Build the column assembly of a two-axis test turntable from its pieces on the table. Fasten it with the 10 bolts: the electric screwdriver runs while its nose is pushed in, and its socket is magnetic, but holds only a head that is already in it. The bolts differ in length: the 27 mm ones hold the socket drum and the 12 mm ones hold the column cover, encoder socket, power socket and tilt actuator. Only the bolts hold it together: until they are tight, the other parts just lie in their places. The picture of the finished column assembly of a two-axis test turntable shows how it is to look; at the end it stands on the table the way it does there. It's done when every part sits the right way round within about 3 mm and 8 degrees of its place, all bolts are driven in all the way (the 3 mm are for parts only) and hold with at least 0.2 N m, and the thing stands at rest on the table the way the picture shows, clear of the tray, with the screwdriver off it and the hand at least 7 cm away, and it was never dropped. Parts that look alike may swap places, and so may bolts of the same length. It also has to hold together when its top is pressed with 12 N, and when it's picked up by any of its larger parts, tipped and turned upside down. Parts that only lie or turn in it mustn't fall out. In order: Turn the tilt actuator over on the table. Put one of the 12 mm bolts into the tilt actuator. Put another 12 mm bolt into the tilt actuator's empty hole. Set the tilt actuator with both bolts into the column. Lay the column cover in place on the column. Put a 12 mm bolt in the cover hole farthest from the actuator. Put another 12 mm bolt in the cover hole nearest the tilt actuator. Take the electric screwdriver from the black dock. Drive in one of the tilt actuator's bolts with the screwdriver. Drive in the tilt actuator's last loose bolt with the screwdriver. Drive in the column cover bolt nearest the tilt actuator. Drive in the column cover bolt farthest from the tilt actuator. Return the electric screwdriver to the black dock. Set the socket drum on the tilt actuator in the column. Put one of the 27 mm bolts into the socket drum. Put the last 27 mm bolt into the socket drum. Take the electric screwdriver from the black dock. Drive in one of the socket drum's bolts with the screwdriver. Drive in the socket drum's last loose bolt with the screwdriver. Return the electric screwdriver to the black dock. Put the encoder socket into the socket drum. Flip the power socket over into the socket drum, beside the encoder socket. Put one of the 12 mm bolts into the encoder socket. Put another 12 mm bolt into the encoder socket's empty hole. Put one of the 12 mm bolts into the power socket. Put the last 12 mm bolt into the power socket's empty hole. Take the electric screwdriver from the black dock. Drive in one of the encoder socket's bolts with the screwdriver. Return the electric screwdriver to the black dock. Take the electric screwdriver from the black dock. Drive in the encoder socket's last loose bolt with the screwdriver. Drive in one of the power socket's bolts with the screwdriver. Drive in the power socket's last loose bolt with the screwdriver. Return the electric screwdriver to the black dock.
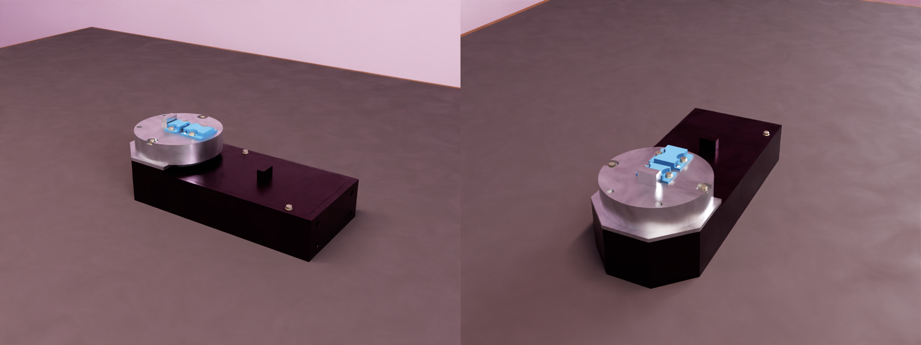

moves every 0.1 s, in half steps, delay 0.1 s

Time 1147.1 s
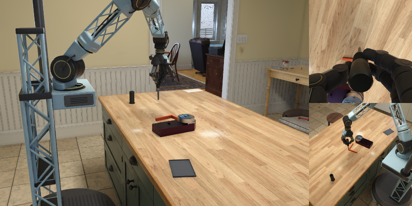C515 R510589713498600506580498559017t500478675i530513677m500518677r470595676e480465611

R556504416500516500500
R555506414498516501500e491500447
R550504410498516501500
R551502407500516500500
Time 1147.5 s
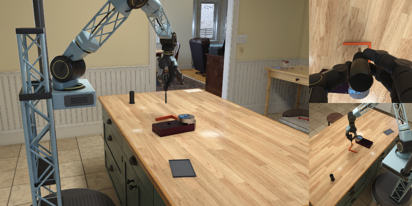C515 R522590695499600506587498550017t500478675i530513677m500518677r470595676e478465600

R552502409500516500500e488502446
R551504412500516500500
R556504411500516500500
R554500413500516500500e492508453
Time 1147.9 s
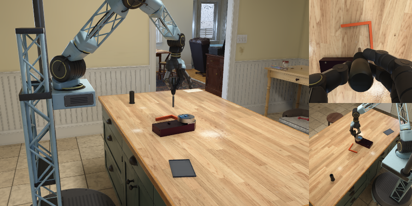C515 R533591676499600507592498539017t500478675i530513677m500518677r470595676e476465588

R554500413500516500500
R552502416500514500500
R545500428500512500500
R535498443500510500500e498512473
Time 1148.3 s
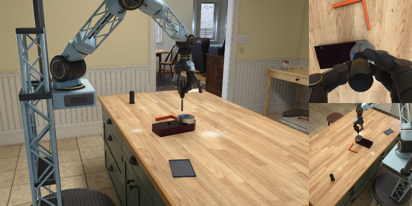C515 R544592657500600507596498529017t500478675i530513677m500518677r470595676e474467579

R525500461500508500500
R515500479m500484493
hold
R500498500
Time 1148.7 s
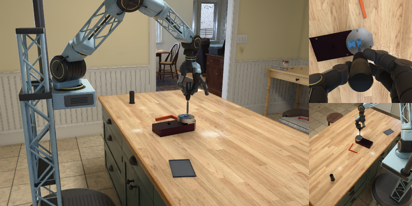C515 R550592648500600508597498523017t500478675i530513677m500518677r470595676e474469575

hold
hold
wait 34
Rt500517494m500483493
hold
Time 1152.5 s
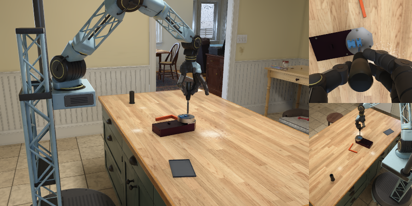C515 R550592648500600507597498523017t500478675i530513677m500518677r470595676e474469575

hold
Ri500487494
hold
hold
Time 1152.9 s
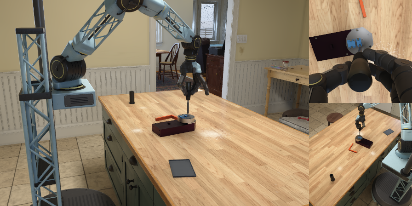C515 R550592648500600507597498523017t500477675i530512677m500518677r470595676e474469575

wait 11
Ri500487495
R499502503
R499506506
R497510507
